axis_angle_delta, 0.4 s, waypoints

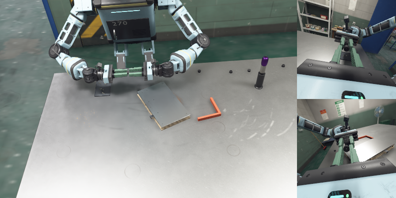R 470 -17 164, 0 100 0, 100 0 0, 19. L 470 16 164, 0 -100 -1, -100 0 0, 29. Base. Camera 1808 178 1287, -70 -4 -71, 2 100 -8

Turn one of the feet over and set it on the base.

right position: 0.0 0.1 -0.1; rotation: -0.52 0.71 -0.48 0.1; gripper: 1.7
left position: -0.1 -1.0 0.0
